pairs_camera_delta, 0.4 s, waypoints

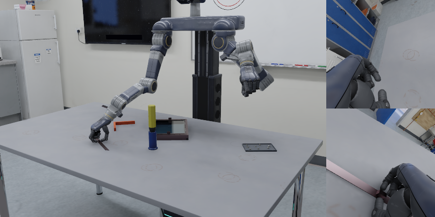R -340 182 1785, -3 98 22, -91 6 -42, 7, tips 17 31 106, 18 63 108, 7 43 73, -10 40 65, -21 39 58. L 362 -50 1485, 2 97 24, 2 -24 97, 8, tips 17 -30 107, 18 -64 107, 6 -44 74, -10 -40 66, -22 -39 59. Base. Camera 602, -2 -97 -24

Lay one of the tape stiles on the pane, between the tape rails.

R: position x=+0 y=-2 z=+0 grip=-7 thumb thumb_x=+0 thumb_y=+5 thumb_z=+0 index index_x=+1 index_y=-5 index_z=+0 middle middle_x=+0 middle_y=+0 middle_z=+1 ring ring_x=+0 ring_y=+0 ring_z=+1 little little_x=+0 little_y=+0 little_z=+1 | L: position x=+0 y=+0 z=+0 grip=-1 thumb thumb_x=+0 thumb_y=+0 thumb_z=+0 index index_x=+0 index_y=+0 index_z=+0 middle middle_x=+0 middle_y=+0 middle_z=+0 ring ring_x=+0 ring_y=+0 ring_z=+0 little little_x=+0 little_y=+0 little_z=+0 | base forward=+0 left=+0 turn_left=+0.0
